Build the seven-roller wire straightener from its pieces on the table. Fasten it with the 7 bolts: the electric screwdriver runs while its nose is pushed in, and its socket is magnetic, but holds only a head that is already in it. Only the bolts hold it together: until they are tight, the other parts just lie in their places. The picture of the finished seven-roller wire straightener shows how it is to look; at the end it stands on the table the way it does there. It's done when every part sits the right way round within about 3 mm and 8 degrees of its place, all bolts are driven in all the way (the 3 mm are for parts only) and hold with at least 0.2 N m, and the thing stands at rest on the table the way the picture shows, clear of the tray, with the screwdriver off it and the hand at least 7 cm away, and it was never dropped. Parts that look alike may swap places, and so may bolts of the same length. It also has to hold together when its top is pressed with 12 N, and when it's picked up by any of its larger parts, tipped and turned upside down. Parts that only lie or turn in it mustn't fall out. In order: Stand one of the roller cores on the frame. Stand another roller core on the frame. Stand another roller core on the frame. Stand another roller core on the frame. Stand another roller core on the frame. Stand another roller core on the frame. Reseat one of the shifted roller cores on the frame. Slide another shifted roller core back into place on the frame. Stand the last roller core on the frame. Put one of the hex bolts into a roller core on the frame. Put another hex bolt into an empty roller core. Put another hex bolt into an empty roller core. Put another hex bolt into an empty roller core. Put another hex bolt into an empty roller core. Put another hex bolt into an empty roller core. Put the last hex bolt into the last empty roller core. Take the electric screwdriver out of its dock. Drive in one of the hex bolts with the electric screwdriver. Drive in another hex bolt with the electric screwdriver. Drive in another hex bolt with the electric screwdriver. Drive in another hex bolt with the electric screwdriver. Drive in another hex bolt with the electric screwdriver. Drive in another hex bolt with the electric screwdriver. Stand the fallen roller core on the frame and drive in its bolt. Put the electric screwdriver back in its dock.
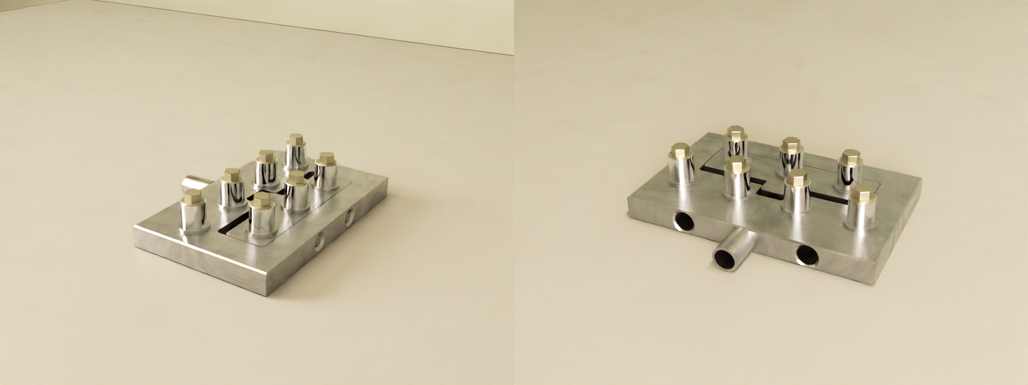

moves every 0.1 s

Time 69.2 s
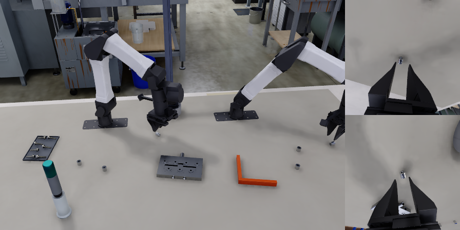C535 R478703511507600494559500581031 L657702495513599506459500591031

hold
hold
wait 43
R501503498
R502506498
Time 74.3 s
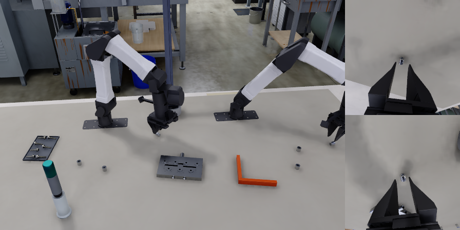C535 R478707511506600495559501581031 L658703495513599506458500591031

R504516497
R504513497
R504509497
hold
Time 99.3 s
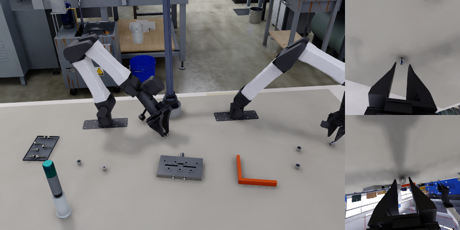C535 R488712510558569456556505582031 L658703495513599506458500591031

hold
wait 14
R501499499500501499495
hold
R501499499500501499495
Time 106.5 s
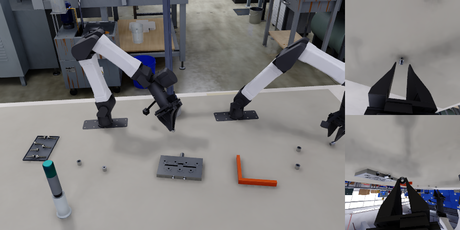C535 R495702505548574453545525586015 L658703495513599506458500591031

R502499480488486528500
R501498480489486528500
R500498479490485529500
R500498479490485529500
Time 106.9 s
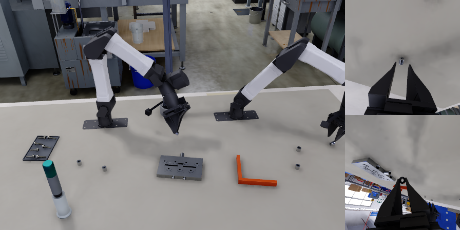C535 R498701500536579451527541587015 L658703495513599506458500591031

R500497478491484529500
R499497479492484529500
R498497478493483529500
R498496478494483529500
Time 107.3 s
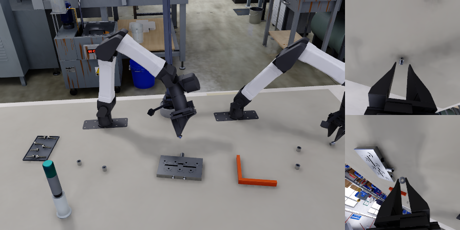C535 R501700494524583450504551586015 L658703495513599506458500591031

R498496478495483530500
R499496478495482530500
R499496478496482530500
R497495478497482530500
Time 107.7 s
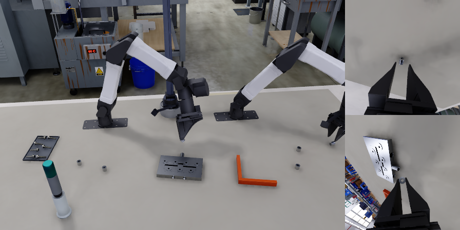C535 R504700488511585449479552583015 L658703495513599506458500591031

R497494478498482529500
R498494478499482529500
R498494478500481529500
R498495477500481530500
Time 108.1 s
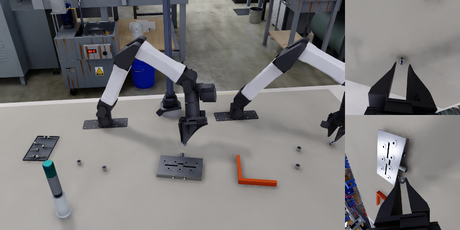C535 R505699482501586449458547578015 L658703495513599506458500591031

R498494477501481530500
R498494477502481530500
R498493477503481529500
R497493477504481529500
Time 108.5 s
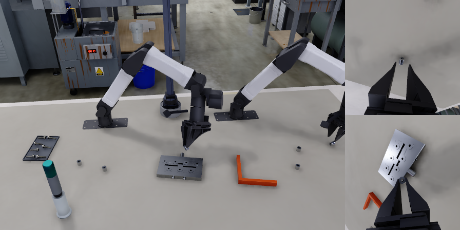C535 R508698475487585449435531569015 L658703495513599506458500591031

R497493477504481529500
R497494478505482529500
R497495478506482529500
R496499481505484526500
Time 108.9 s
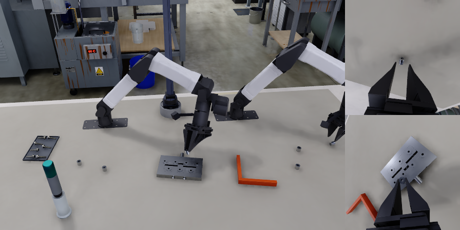C535 R509697469477584450422515560015 L658703495513599506458500591031

R496504485505486522500
R495508490
R496510494502493511500
R498508496
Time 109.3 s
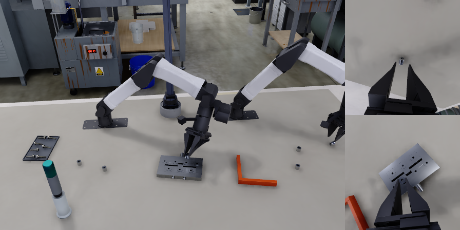C535 R508699465467581451414496551015 L658703495513599506458500591031

R499506497
hold
hold
hold
hold
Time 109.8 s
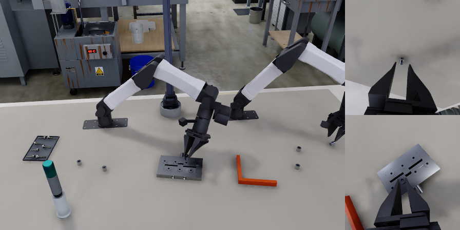C535 R508700464466581451413493549015 L658703495513599506458500591031

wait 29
R500501498
R500502498
R500504497
R499506497
R499508496
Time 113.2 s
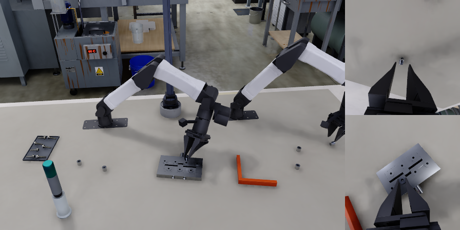C535 R508701464466581452413493549015 L658703495513599506458500591031

R500508496
R501507496
hold
hold
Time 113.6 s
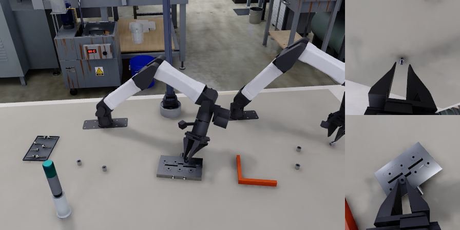C535 R507703464466581452413493549015 L658703495513599506458500591031

hold
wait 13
R500501498
R500502499
R501503500
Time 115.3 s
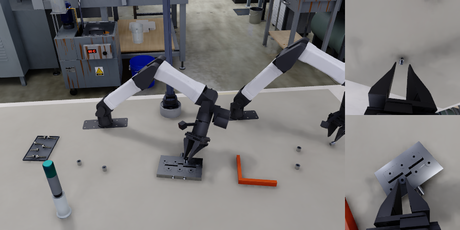C535 R508704464466581451413493549015 L658703495513599506458500591031

R501504501
R501504501
hold
R500503500
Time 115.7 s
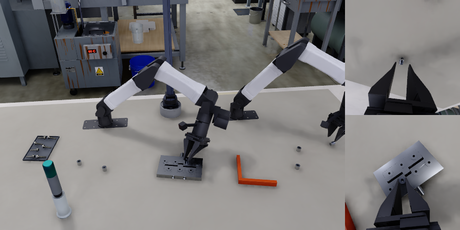C535 R508704465466580451413493548015 L658703495513599506458500591031

hold
hold
hold
hold
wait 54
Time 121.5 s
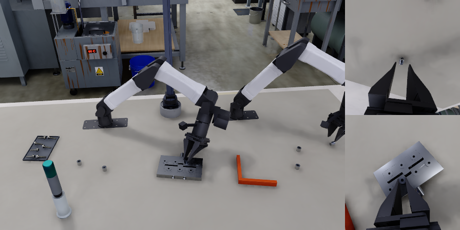C535 R508704464466580450413492548015 L658703495513599506458500591031

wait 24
R501502500500500500514
R501502500500500500510 L502502500
L503504500
R501501500 L505508500
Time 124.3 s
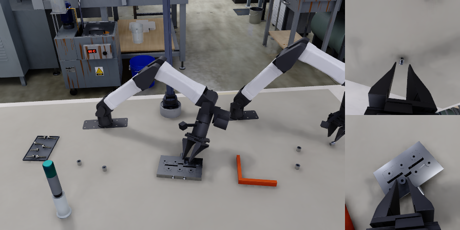C535 R508704464466580450413492548025 L658703495513599506458500591031

R501499500 L507512501
R500495500 L507516501
R500490500 L506517501
R498485500501501500500 L505517500
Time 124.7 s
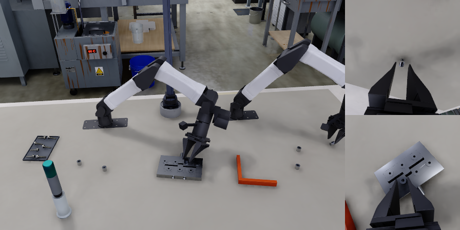C535 R508704464466580450413493548025 L659707495513599506458500591031

R495481499502503499500 L504515500
R488481496504506498500 L504512499
R478485492507510496500
R468491488510515494500
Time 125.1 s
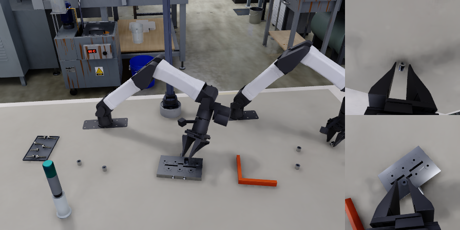C535 R506699462466581452414494551025 L659710495513599506458500591031

R462496486512519492500
R459501487513521490500
R458504489514521488500 L502502501
R457505491514522487500
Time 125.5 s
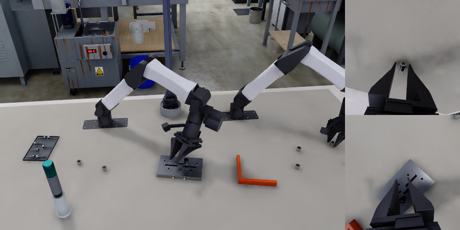C535 R494697456464587468425494566025 L660710495514599506458500591031

R459505492513522486500
R462505493512522484500
R463505495511521483500
R464504496510521482500
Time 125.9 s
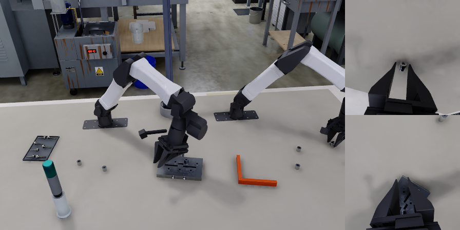C535 R479698453469594485441493580025 L660710495514599506458500591031

R465504497510521482500
R466504497509521481500
R466504498508521481500
R467503500507521480500
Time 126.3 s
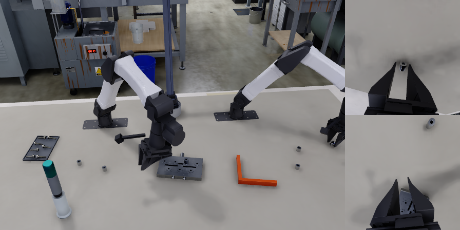C535 R466699451482598498459494591025 L660710495514599506458500591031

R467503501506521480500
R468503502504521479500
R469502502503521479506
R470502503502521479500
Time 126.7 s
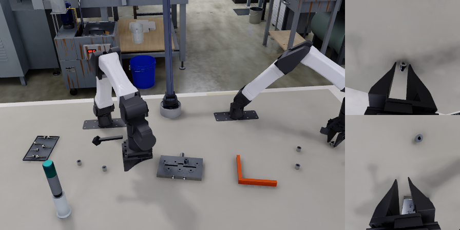C535 R453699452499600506478494597031 L660710495514599506458500591031

R471501502501520479500
R472501503500520479500
R472500504499520479500
R472500505498519478500
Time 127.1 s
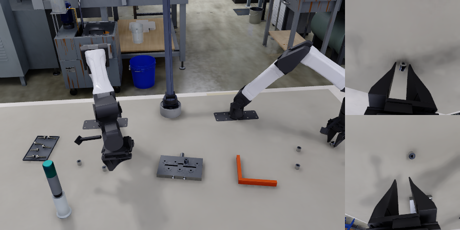C535 R441700454517598505499495600031 L660710495514599506458500591031

R472500506497519478500
R473499507495518478500
R475499507494518479500
R475498507492518479500
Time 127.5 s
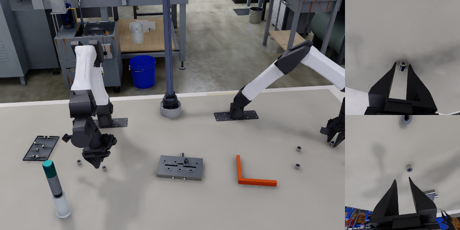C535 R431700457533594499518495598031 L660710495513599506458500591031

R476498507491518479500
R475498508490517480500
R476497509489517480500
R476497511488516481500
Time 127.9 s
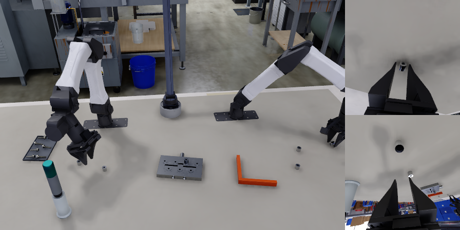C535 R419701462548586482540496591031 L660710495513599506457500591031

R477496512487516482500
R479497512486516483500
R480498512485515484500
R484501509486512486500
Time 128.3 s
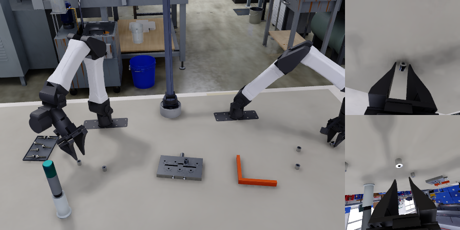C535 R411701468554576464558497582031 L660710495513599506457500591031

R489505505487509489500
R495508501490505492500
R499508497
R500506495
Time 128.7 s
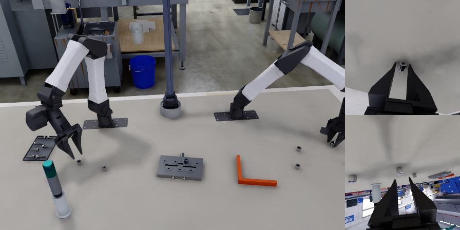C535 R408704471557568453565497576031 L660710495513599506458500591031

R500504494
R500502495
hold
hold
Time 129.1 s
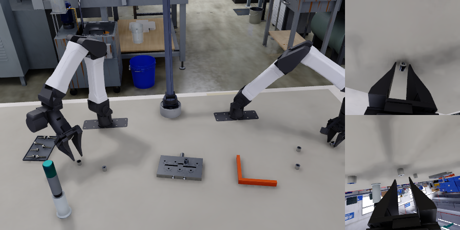C535 R408705470557566452565499576031 L660710495513599506457500591031

hold
hold
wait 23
L502501500500500499495
hold
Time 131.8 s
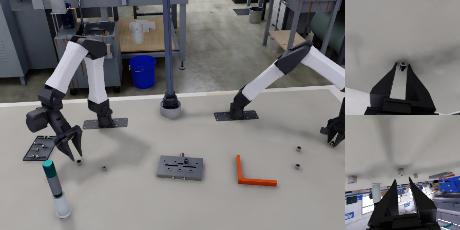C535 R408705470557566452565499576031 L660710495513599506457500591027

L502501500500500499495
hold
L501501500500500500495
hold
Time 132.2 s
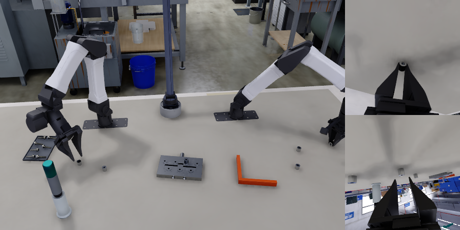C535 R408705470557566452565499576031 L660710495514599506458501591016

L501501500500500500495
hold
hold
hold
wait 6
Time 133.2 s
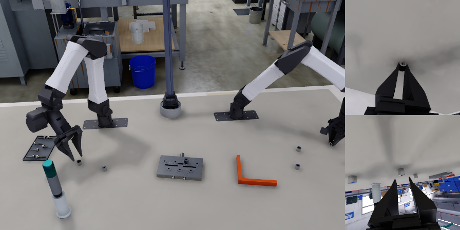C535 R408705470557566452565499576031 L660710495514599506457501591015

hold
hold
hold
hold
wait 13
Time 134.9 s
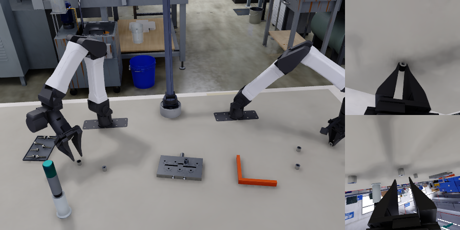C535 R408705470557566452565499576031 L660710495514599506457501590015

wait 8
L501500501
L501498501
L501494501
L501488500
L499483499
L496480498
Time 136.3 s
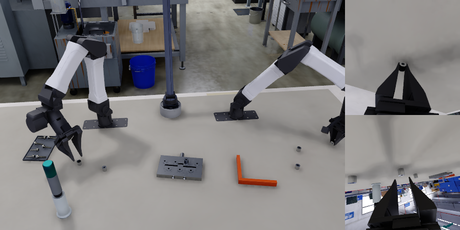C535 R408705470557566452565499576031 L661708495515599505457502590015

L488480493501499501500
L477483486501498501500
L464487476501496501500
L453493469501494501500
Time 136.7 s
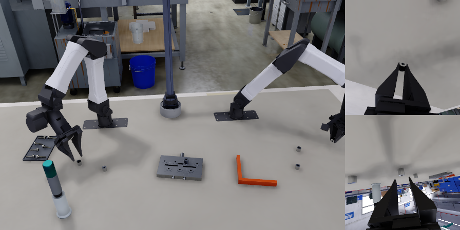C535 R408705470557566452565499576031 L656703490515599505459502591015

L446497465500492501500
L443499464500491500500
L441499466500490499500
L440498467499489498500
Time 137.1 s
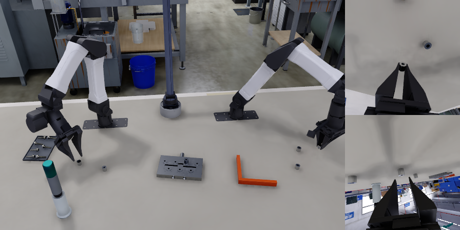C535 R408705470557566452565499576031 L638703480512599506456500590015

L439498471499488498500
L438499474499488498500
L437499478499488498500
L436500482499487498500
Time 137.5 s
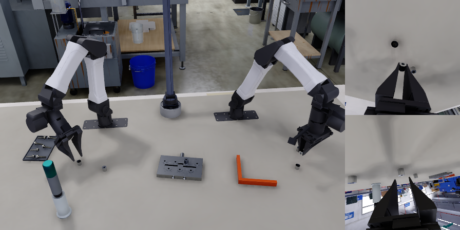C535 R408705470557566452565499576031 L617703472512599507452500588015

L437500486498487498500
L439502490498487498500
L447505494498488498500
L460509495498489498500
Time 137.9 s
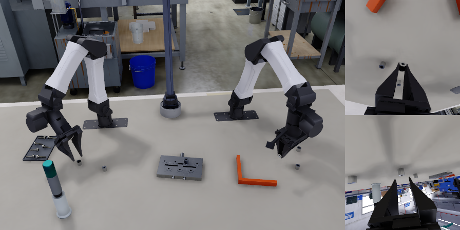C535 R408705470557566452565499576031 L597703469512599508447500585015

L475512496
L488512496
L497510495
L501506495
